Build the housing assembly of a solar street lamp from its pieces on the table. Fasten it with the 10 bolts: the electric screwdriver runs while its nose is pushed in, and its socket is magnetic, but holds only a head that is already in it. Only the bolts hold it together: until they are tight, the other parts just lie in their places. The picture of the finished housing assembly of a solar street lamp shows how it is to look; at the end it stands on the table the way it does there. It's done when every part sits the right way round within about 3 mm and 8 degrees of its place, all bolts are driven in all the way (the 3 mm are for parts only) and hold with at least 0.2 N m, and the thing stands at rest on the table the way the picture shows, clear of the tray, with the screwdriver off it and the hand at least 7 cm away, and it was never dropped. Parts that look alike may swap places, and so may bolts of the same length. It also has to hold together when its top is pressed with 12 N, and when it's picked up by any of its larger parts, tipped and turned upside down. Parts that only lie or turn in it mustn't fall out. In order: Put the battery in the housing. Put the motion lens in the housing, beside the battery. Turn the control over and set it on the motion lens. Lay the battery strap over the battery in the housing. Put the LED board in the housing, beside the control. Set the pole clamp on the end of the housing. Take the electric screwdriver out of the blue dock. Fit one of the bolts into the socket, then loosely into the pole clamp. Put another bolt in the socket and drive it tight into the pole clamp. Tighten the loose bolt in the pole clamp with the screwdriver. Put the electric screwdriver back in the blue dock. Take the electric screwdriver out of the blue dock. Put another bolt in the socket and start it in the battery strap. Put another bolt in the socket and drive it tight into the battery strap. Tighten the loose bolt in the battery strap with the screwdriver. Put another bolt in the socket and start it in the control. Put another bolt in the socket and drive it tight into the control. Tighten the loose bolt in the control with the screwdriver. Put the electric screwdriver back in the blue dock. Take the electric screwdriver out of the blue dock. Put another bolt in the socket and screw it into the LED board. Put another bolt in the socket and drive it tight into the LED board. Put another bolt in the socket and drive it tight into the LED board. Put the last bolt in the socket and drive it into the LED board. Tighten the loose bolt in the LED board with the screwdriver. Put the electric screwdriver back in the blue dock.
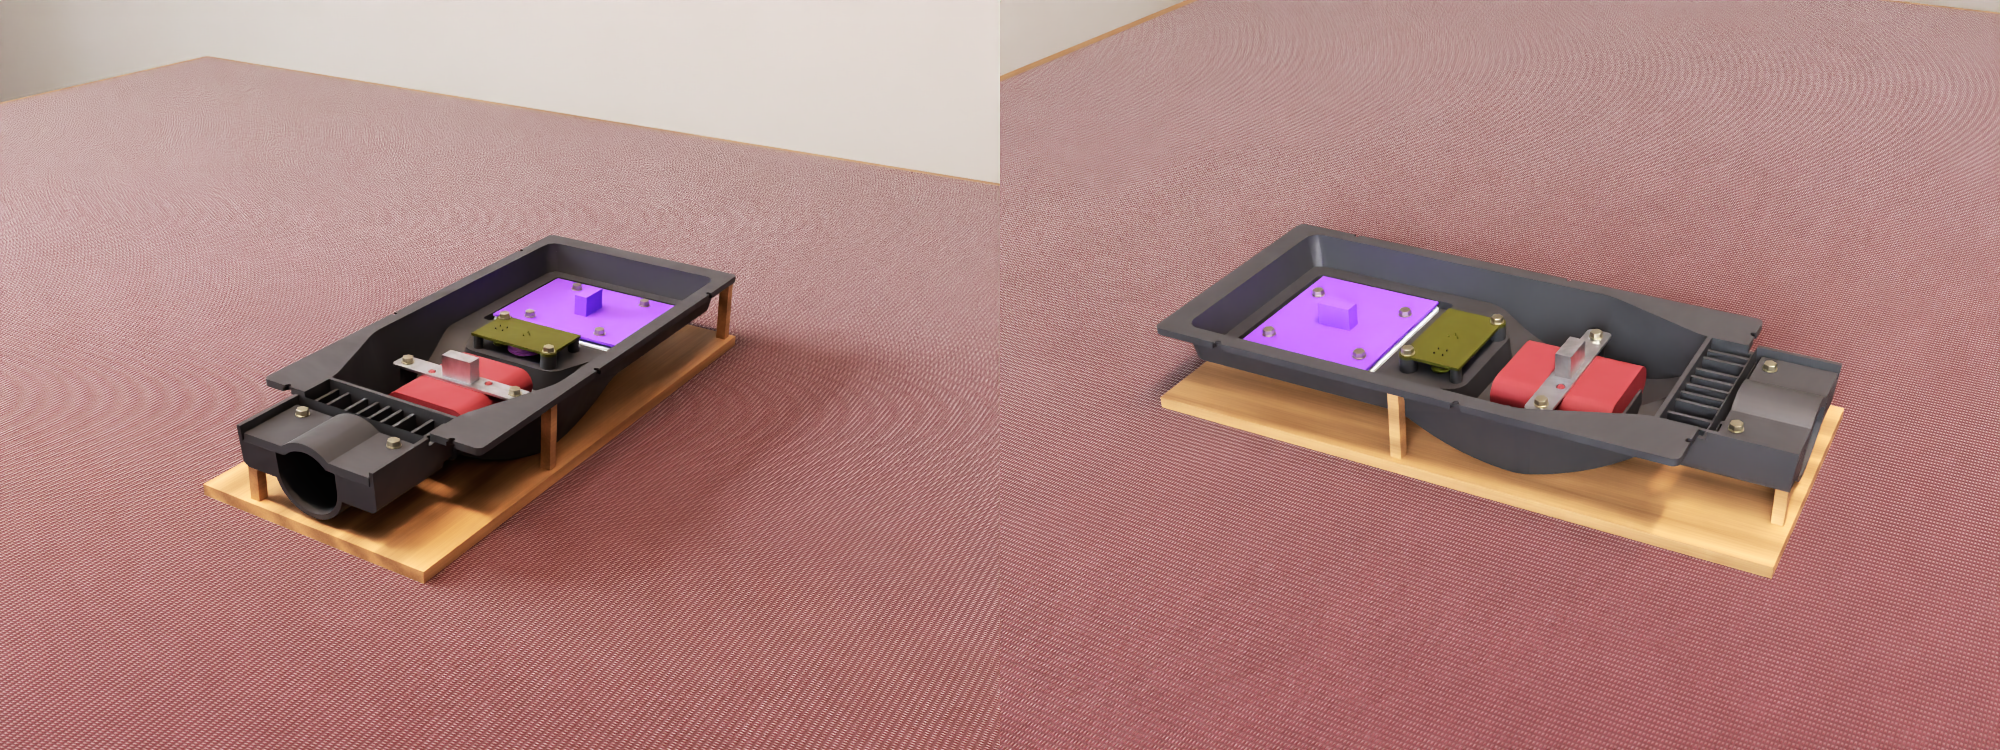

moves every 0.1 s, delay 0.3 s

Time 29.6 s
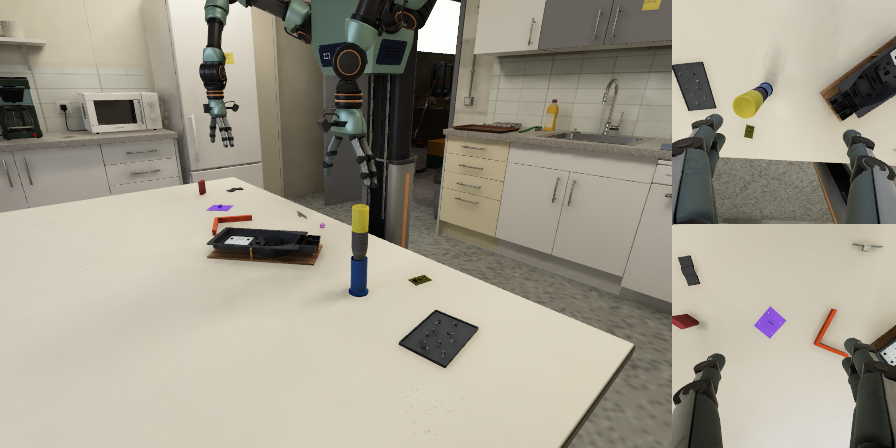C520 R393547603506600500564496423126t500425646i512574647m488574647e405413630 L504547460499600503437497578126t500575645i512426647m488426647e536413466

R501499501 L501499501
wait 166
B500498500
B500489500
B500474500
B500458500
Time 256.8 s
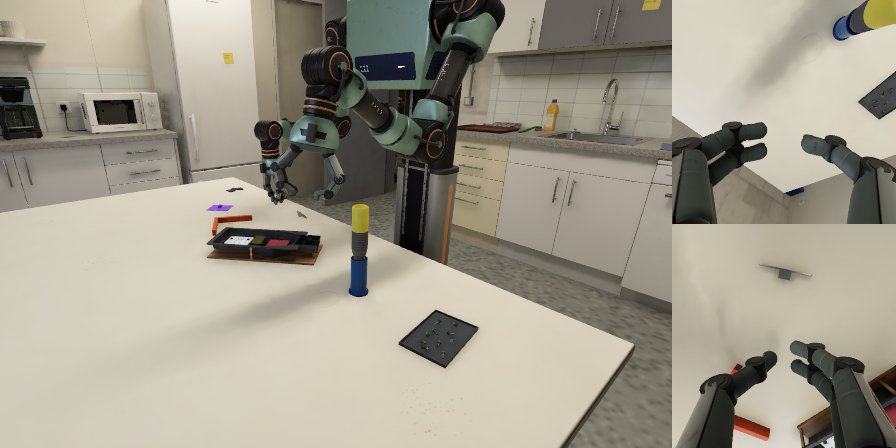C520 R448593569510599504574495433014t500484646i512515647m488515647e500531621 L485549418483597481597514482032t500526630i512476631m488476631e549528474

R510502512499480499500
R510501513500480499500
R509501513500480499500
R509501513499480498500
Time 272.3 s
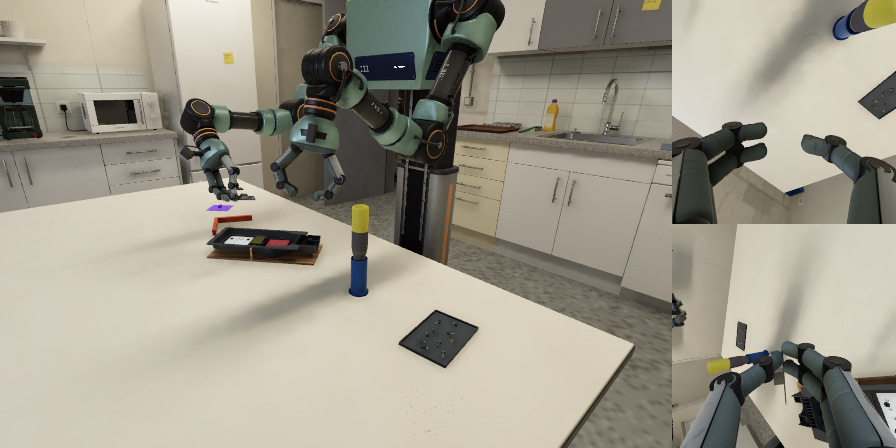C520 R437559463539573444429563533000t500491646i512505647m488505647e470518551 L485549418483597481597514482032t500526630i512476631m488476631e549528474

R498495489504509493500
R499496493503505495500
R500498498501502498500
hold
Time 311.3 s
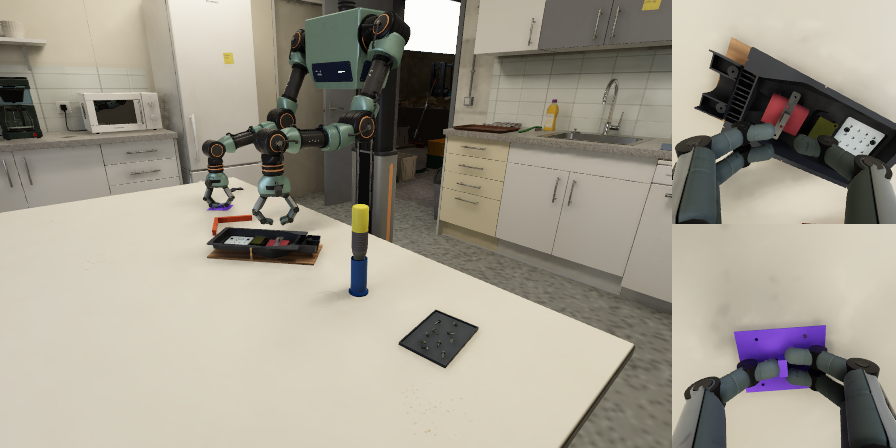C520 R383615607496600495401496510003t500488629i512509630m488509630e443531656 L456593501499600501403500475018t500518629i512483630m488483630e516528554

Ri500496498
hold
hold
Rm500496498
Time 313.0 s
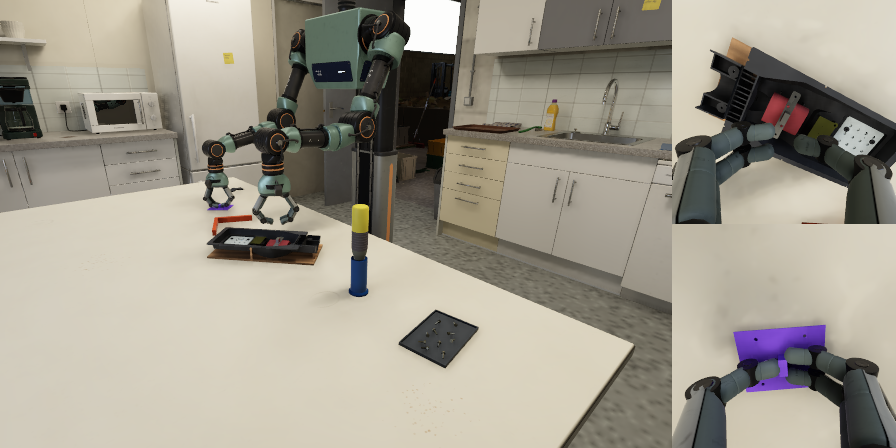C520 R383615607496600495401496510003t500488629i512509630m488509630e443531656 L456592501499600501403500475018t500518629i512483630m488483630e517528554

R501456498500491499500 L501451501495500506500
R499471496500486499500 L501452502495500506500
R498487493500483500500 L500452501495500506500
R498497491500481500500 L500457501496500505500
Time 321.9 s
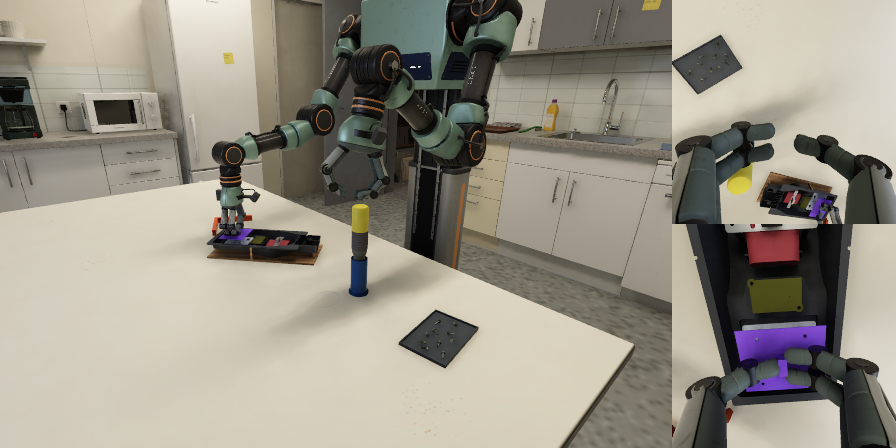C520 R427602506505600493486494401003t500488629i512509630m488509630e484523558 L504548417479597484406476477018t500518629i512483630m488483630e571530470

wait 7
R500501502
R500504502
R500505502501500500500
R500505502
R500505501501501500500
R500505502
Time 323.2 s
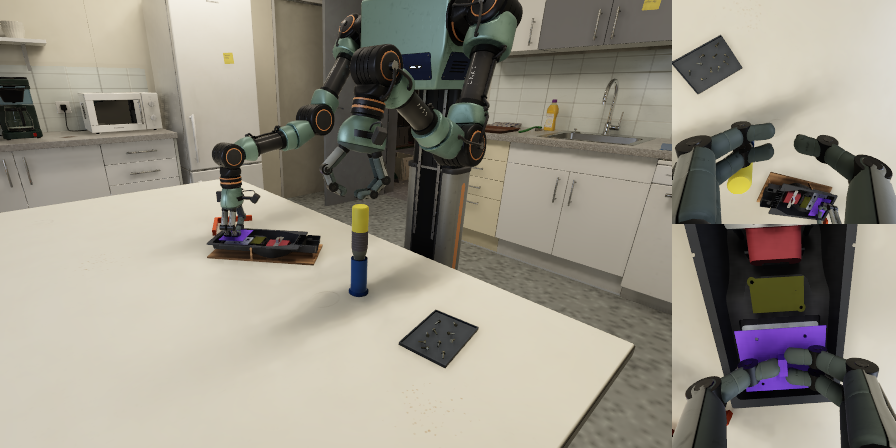C520 R427604506505600493486494401003t500488629i512509630m488509630e484522558 L504548417479597484406476477018t500518629i512483630m488483630e571530470

R500504501i500497499
R501505502
R500504501
R501505502i500496498
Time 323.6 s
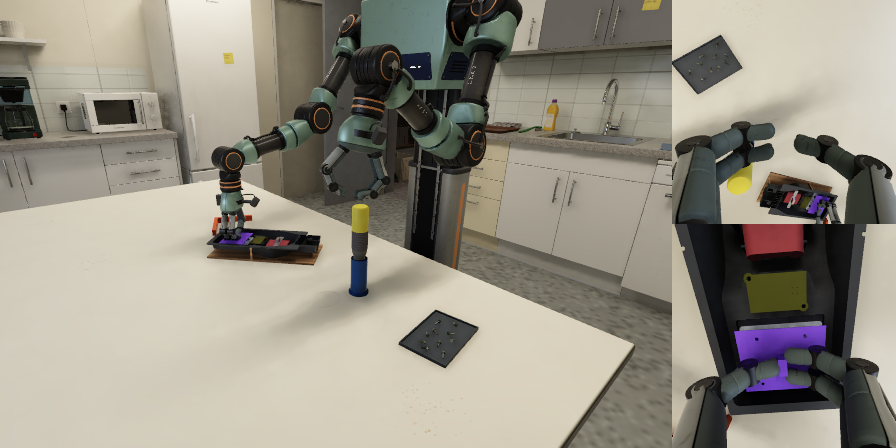C520 R427606506505600494485495401003t500488629i512509630m488509630e482521557 L504548417479597484406476477018t500518629i512483630m488483630e571530470

R501503501
hold
R501500501
hold
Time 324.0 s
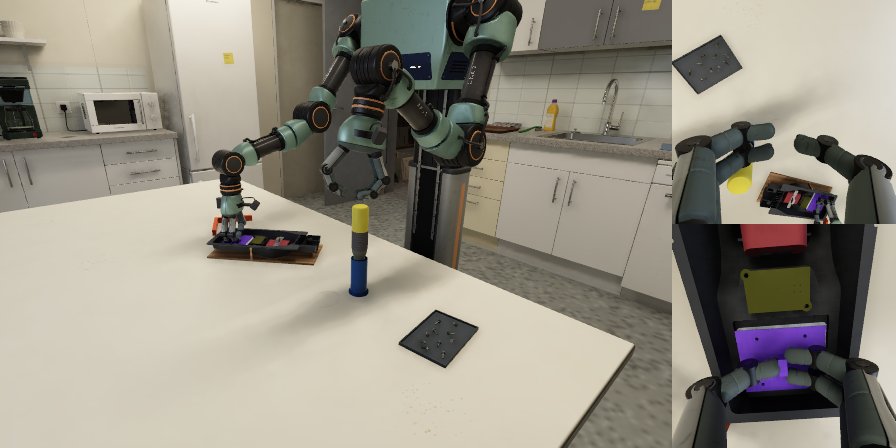C520 R427608507505600494485495401003t500488629i512509631m488509630e481520557 L504548417479597484406476477018t500518629i512483630m488483630e571530470

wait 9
R501499500
R501498500
R502498500500499500500
Rt500505497
R502500501
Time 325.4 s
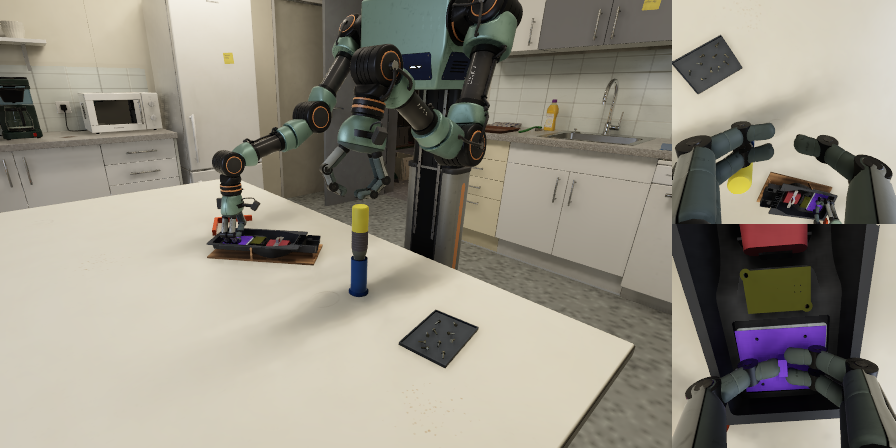C520 R427608507505600494485495401003t500488629i512509630m488509630e481520557 L504548417479597484406476477018t500518629i512483630m488483630e571530470

R501501501
hold
Ri500496498
hold
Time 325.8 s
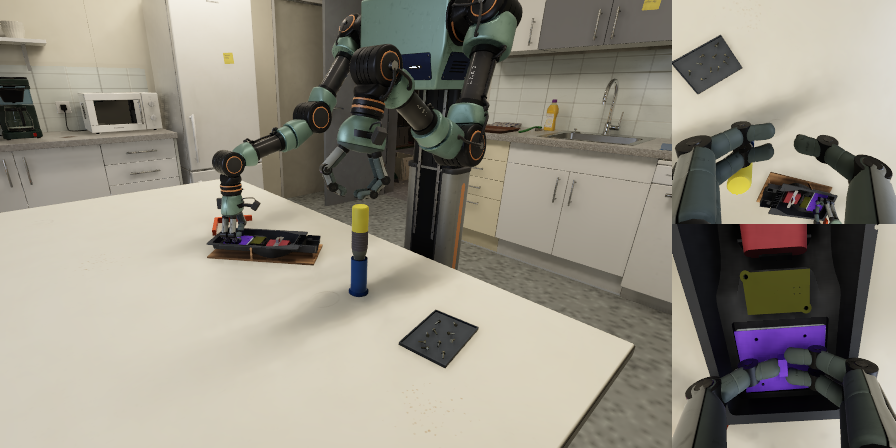C520 R427608506505600494486495401003t500489629i512509630m488509630e481520557 L504548417479597484406476477018t500518629i512483630m488483630e571530470

hold
hold
hold
Rm500497499
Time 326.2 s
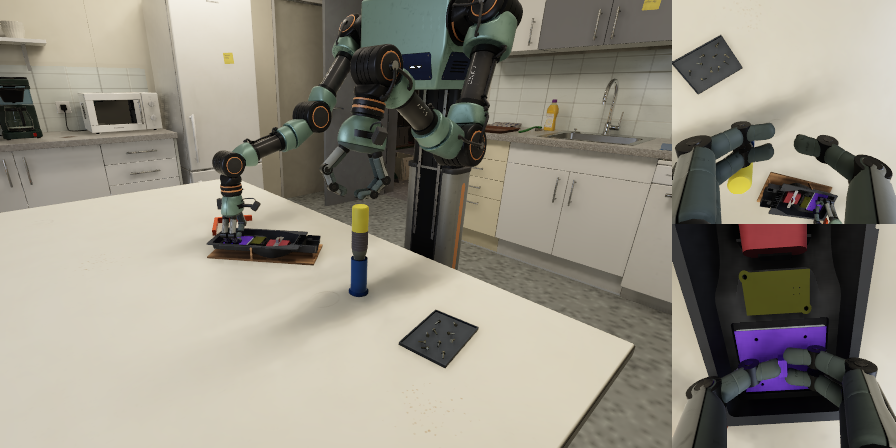C520 R427609506505600494486495401001t500490628i512508630m488508630e481520556 L504548417479597484406476477018t500518629i512483630m488483630e571530470

hold
R501499501
hold
Rt500503499i500497499
Rt500501500i500499500m500499500
Rt500499500i500501500m500501500
Rt500498500i500502500m500502500
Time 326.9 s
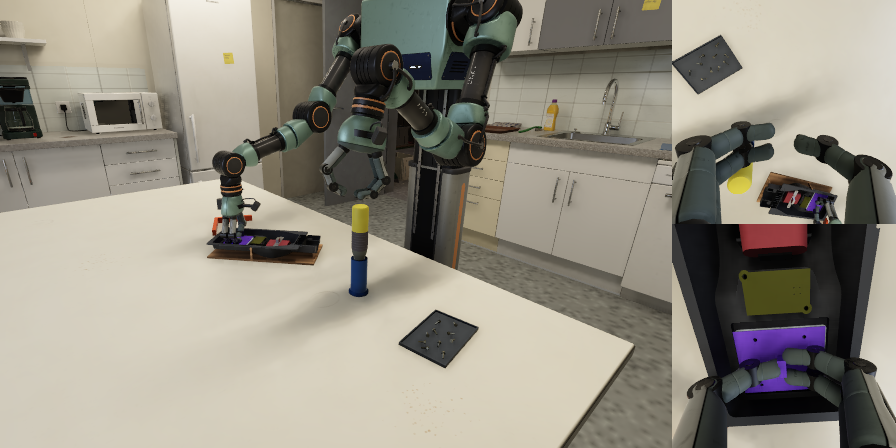C520 R427609506505600494486495401000t500490628i512507630m488507629e481520556 L504548417479597484406476477018t500518629i512483630m488483630e571530470

Rt500496500i500504500m500504500
Rt500495500i500505500m500505500
Rt500489502i500512501m500511501
Rt500490502i500512501m500511501
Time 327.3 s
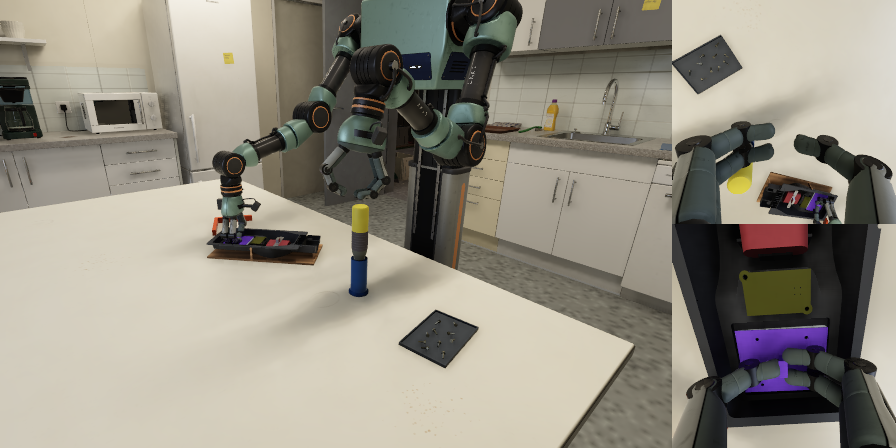C520 R427609506505600494486495401001t500490628i512507630m488508629e481520556 L504548417479597484406476477018t500518629i512483630m488483630e571530470

Rt500490502
Rt500494501
Rm500503500
hold
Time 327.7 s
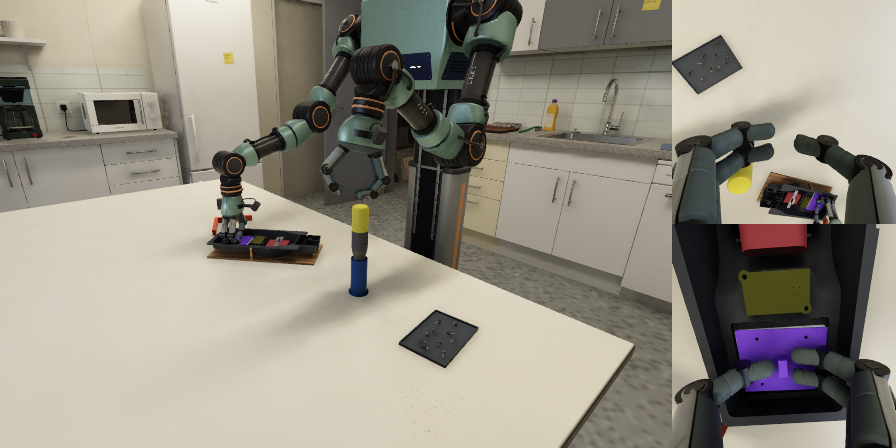C520 R427609506505600494486495401019t500481629i512517630m488517630e481520556 L504548417479597484406476477018t500518629i512483630m488483630e571530470

hold
R501497501
R501493501i500501500m500501501
R501485501t500501500
R501478501t500502500m500499500
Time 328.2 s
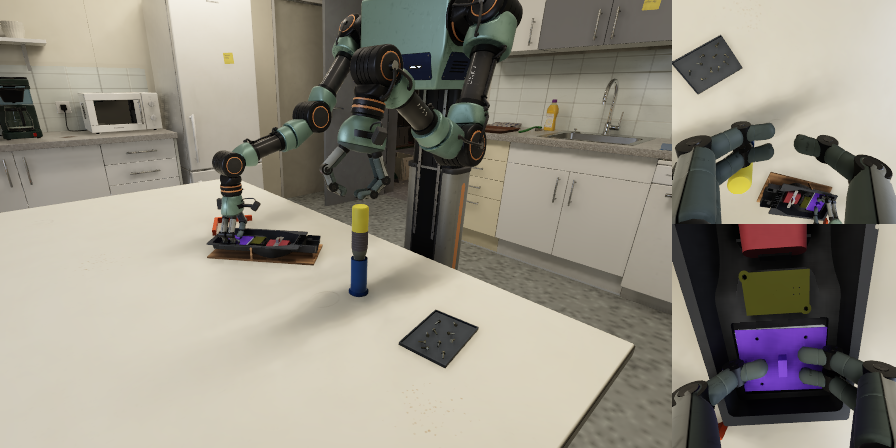C520 R427609506505600495486495401029t500476629i512521630m488522630e481520556 L504548417479597484406476477018t500518629i512483630m488483630e571530470

R501474501m500499500
R501472501
R501476501
R500481501
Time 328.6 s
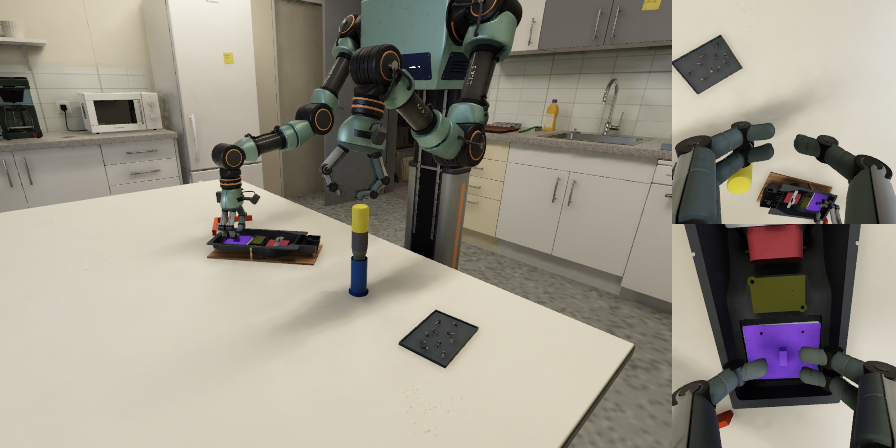C520 R427602506505600494486495401029t500476630i512522630m488522631e483522558 L504548417479597484406476477018t500518629i512483630m488483630e571530470

R500490501
hold
hold
hold
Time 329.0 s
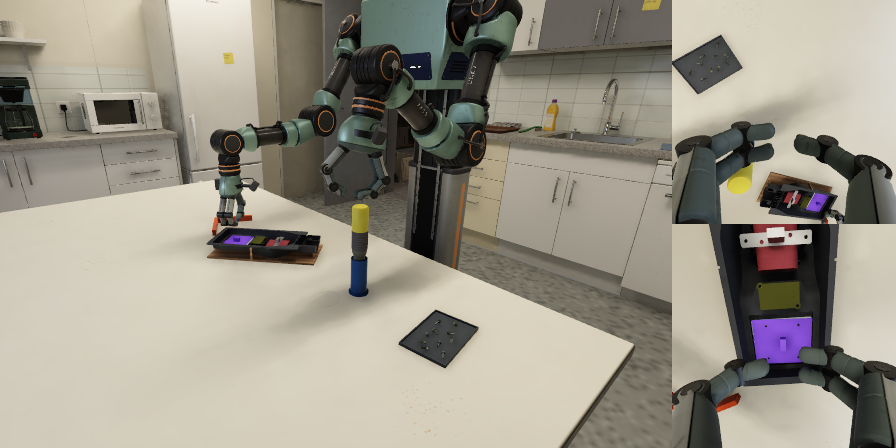C520 R427594506504600494486495401028t500477630i512522630m488522631e485523559 L504548417479597484406476477018t500518629i512483630m488483630e571530470

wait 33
B500499500
B498493500
B496482500
B492469500
R499499505 B490457500
B487447500
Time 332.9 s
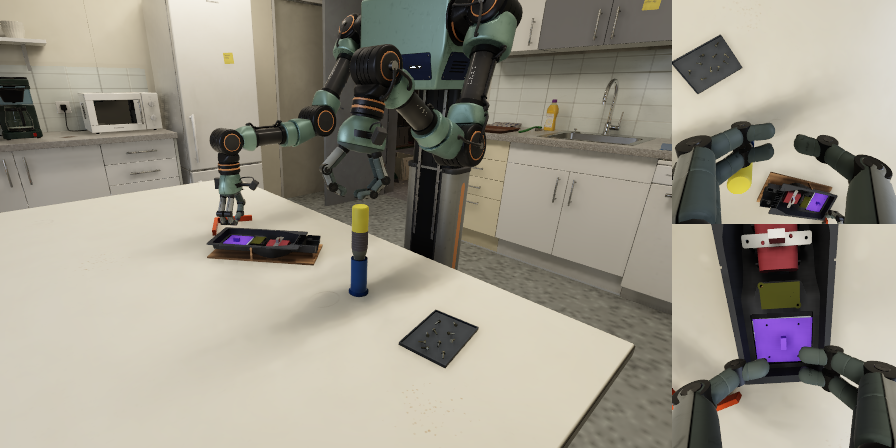C520 R427593507505600495486495401028t500477630i512522630m488522631e485523560 L504548417479597485406476477018t500518629i512483630m488483630e571530471

B485440501
B484437501
B484435500
B485437500
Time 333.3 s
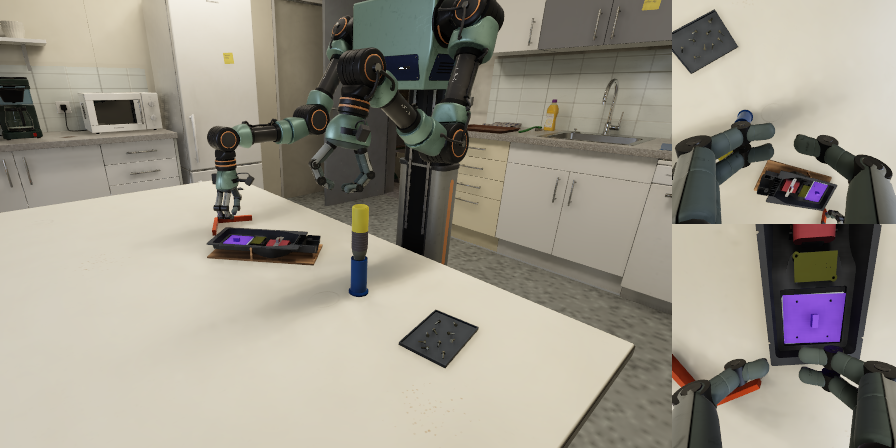C520 R420593522504600495486495401028t500477630i512522630m488522631e478524575 L497548432479597485406476477018t500518629i512483630m488483630e563530486

B486443500
B488451500
B490460500
B493473501
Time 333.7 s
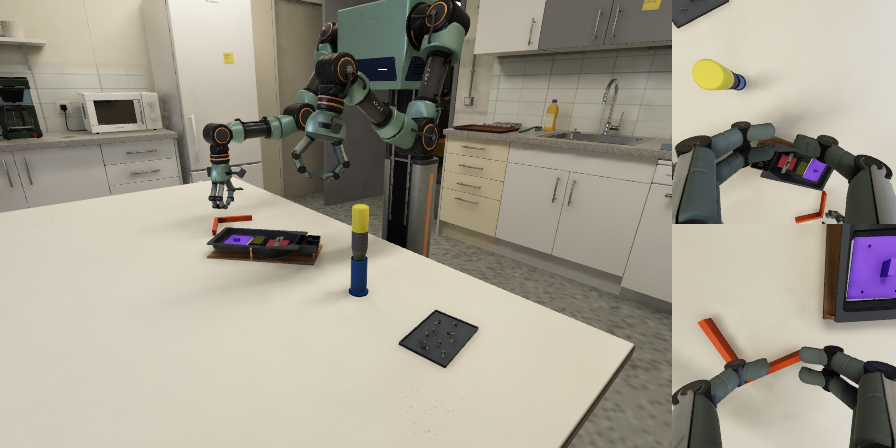C520 R408593547505600494486495401028t500477630i512522630m488522631e466523599 L485548457479597484406476477018t500518629i512483630m488483630e552530510

B497487500
hold
hold
hold
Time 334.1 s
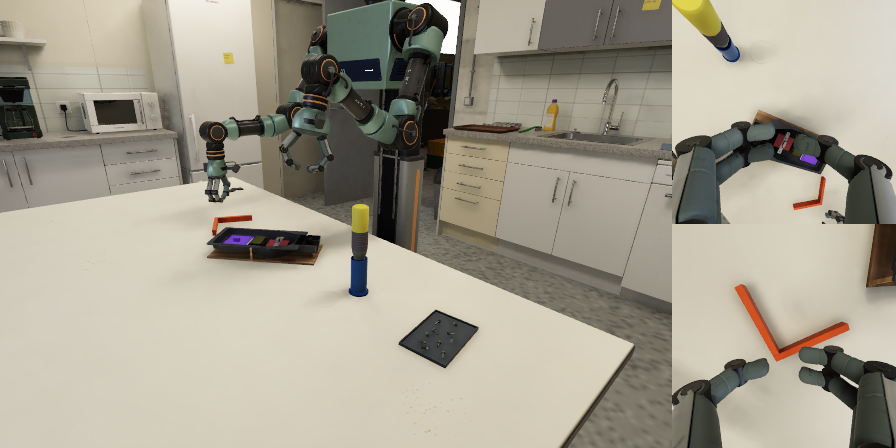C520 R401593563505600494486495401028t500477630i512522630m488522631e459523615 L477548474480597484406476477018t500518629i512483630m488483630e545530526

hold
hold
hold
hold
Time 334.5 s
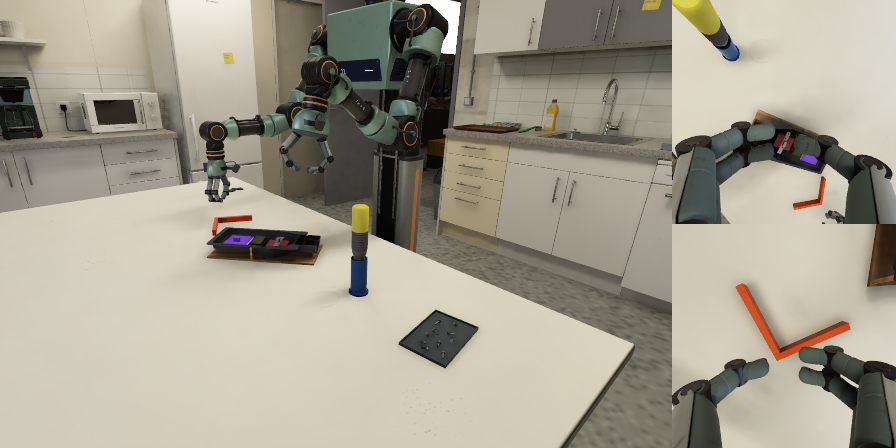C520 R401593562505600495486495401028t500477630i512522630m488522631e459523615 L478548473479597485406476477018t500518629i512483630m488483630e545530527

hold
hold
hold
hold
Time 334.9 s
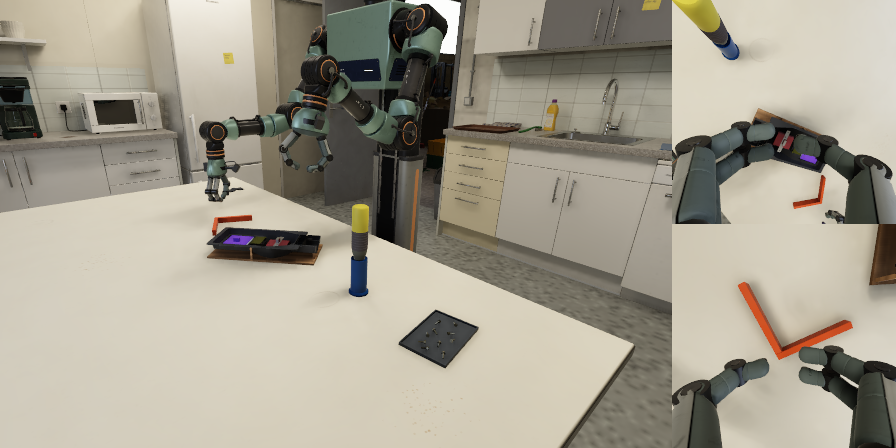C520 R401593563505600494486495401028t500477630i512522630m488522631e459523615 L477548474479597484406476477018t500518629i512483630m488483630e545530527

hold
hold
hold
hold
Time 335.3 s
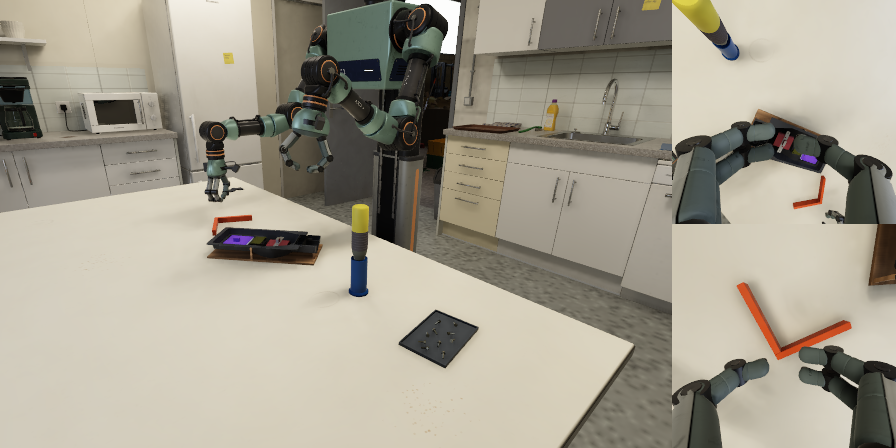C520 R401593563505600495486495401028t500477630i512522630m488522631e459523615 L478548473479597484406476477018t500518629i512483630m488483630e545530527

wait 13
Rt500499500i500501500m500501500
R500499506500503500500t500492500i500507500m500508500
R498500514500507500500i500507500
R496501525500512499500
R495501532499516499500
R495501535499518499500
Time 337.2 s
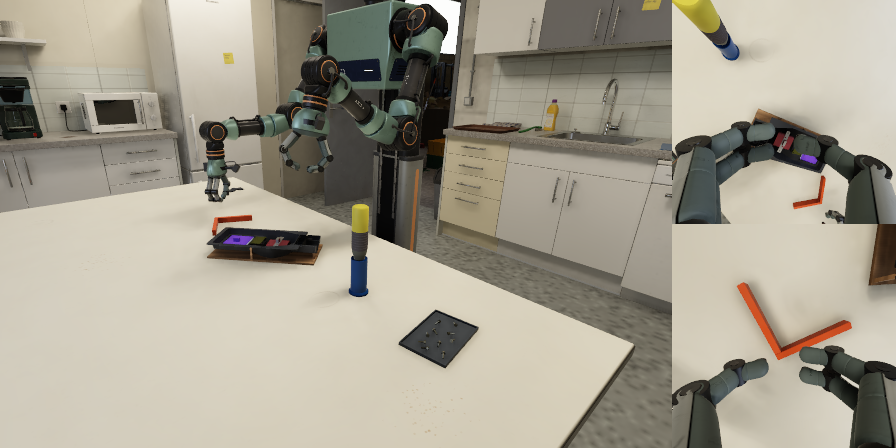C520 R401593563505600494485495401032t500475630i512524630m488524631e459524616 L478548473479597484406476477018t500518629i512483630m488483630e545530527

R494501537500520499500
R494501536500520499500
R494501536500520499500
R495501535500519499500
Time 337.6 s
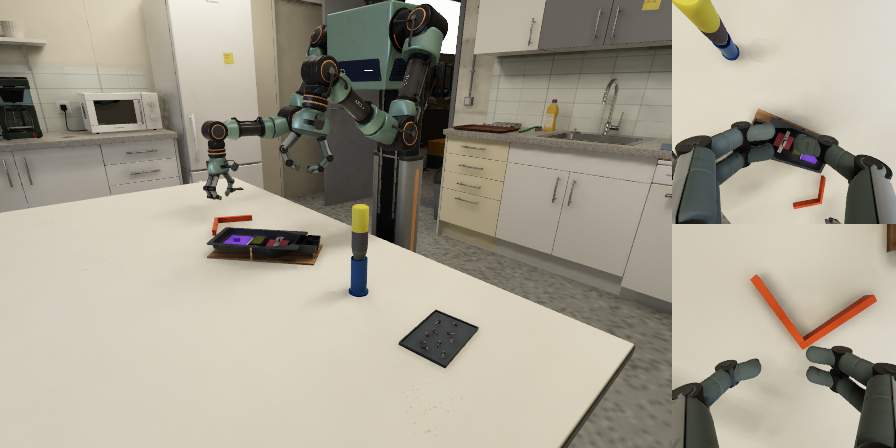C520 R399594573504600493468495405043t500469630i512529631m488530631e459528625 L478548473479597484406476477018t500518629i512483630m488483630e545530527

R495500534500519499500
R496500535500519499500
R495499536500519499500
R494500537500519499500
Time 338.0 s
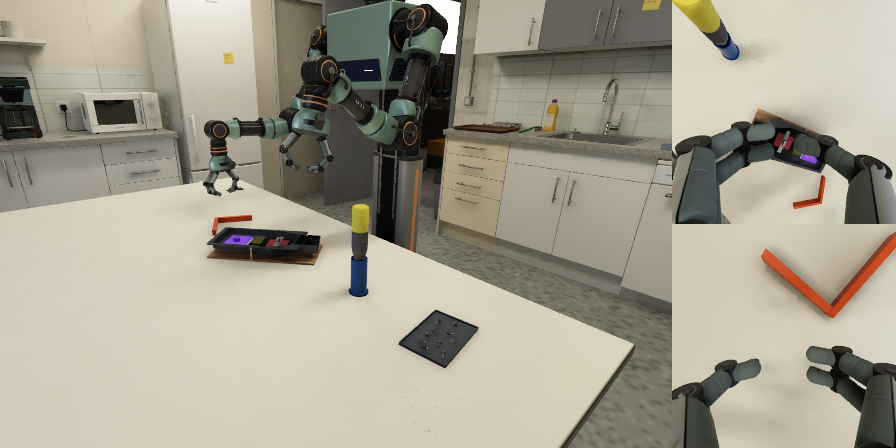C520 R396595588504600492440495420044t500469630i512529631m488530631e458530637 L478548473479597484406476477018t500518629i512483630m488483630e545530527

R494500537500519499500
R495500537500520498500
R495499537500520498500
R495499536500519499500
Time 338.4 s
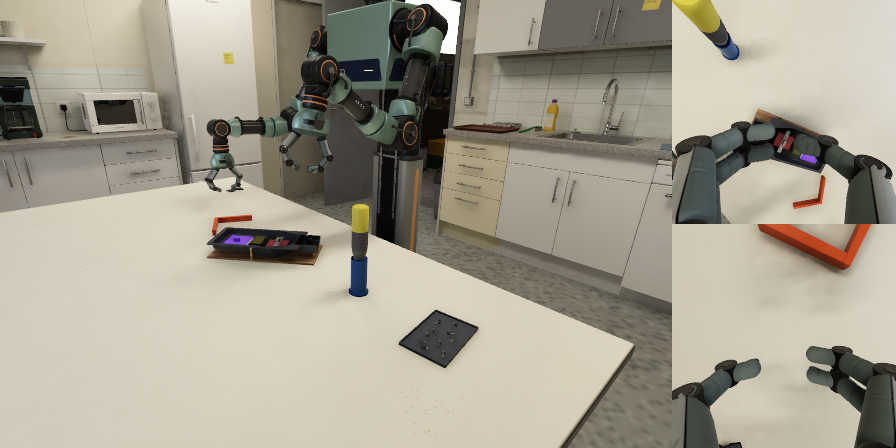C520 R394595600503600491423496437044t500469630i512529631m488530631e457530650 L478548474479597484406476477018t500518629i512483630m488483630e545530527

R496500537500519499500
R496501536500519498500
R495501536500519498500
R494501536501519499500
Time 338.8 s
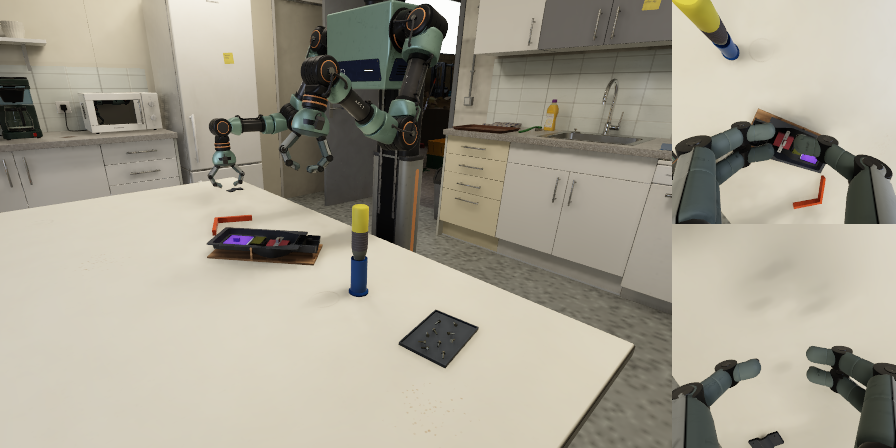C520 R391595617502599490407498464044t500469630i512529631m488530631e455528664 L477548474479597484406476477018t500518629i512483630m488483630e545530527

R495501536501519499500
R495500536500520498500
R495500536500520498500
R495500535501519498500
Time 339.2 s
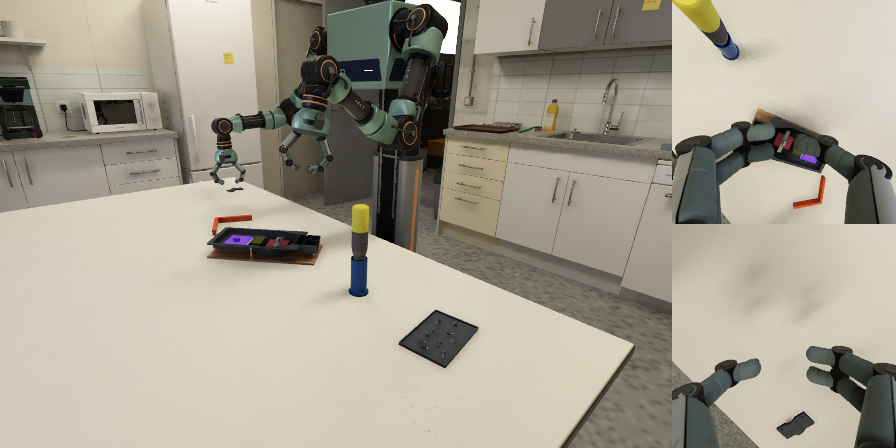C520 R389596631502599490400501490044t500469630i512529631m488530631e453523676 L477548474479597484406476477018t500518629i512483630m488483630e545530527

R494500535501519499500
R494499535501519499500
R495499536500519498500
R496500535500519498500
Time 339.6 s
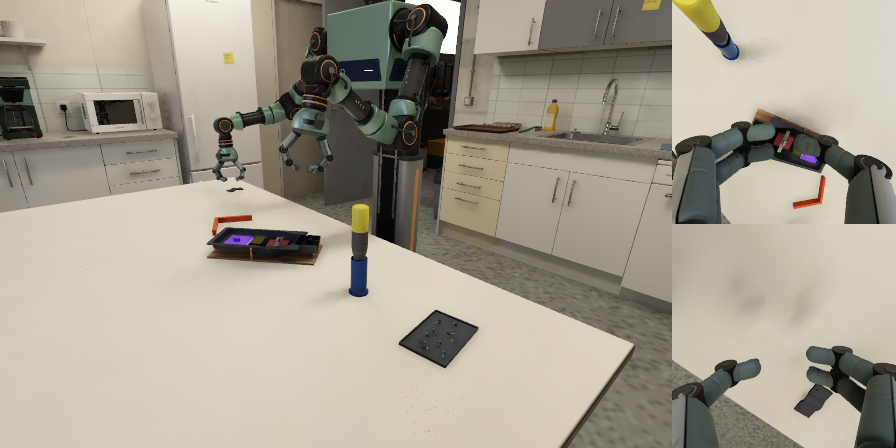C520 R386596644502599490401503515044t500469630i512529631m488530631e452517685 L477548474479597484406476477018t500518629i512483630m488483630e544530527

R496500535501520498500
R495500535501520498500
R494500535501519499500
R495508529501515499500
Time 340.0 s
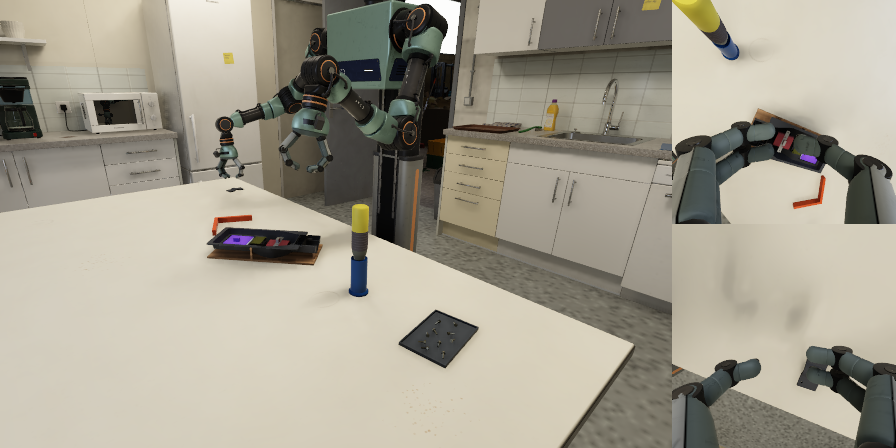C520 R383597660502600490410506544044t500469630i512529631m488530631e450511693 L477548474479597484406476477018t500518629i512483630m488483630e544530527

R498520519501510499500
R500525509500506500500
R500521503
R501513500501500500500
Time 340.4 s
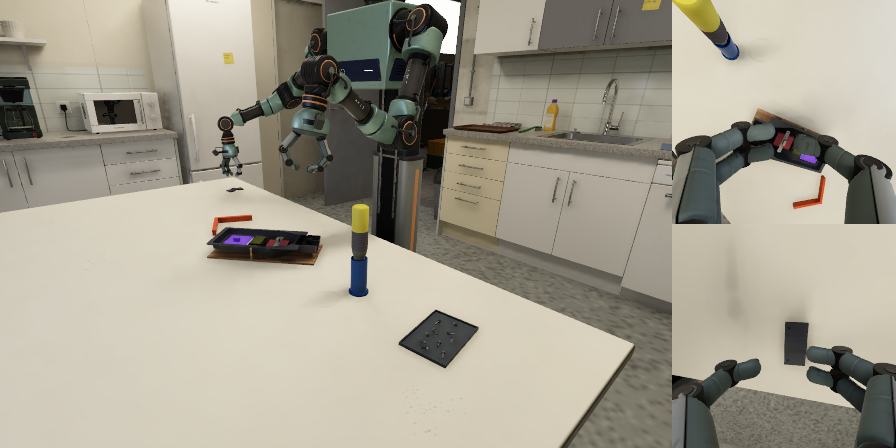C520 R381598673502600491424507564044t500469630i512529631m488530631e448507695 L477548474479597484406476477018t500518629i512483630m488483630e544530527

R501504499
hold
hold
hold
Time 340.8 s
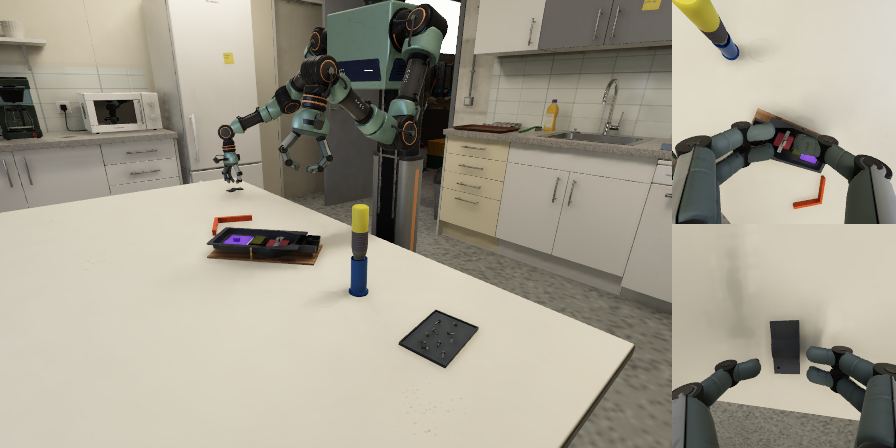C520 R380607677502600491429508570044t500469630i512529631m488530631e447511689 L477548474479597484406476477018t500518629i512483630m488483630e544530527

hold
hold
hold
hold
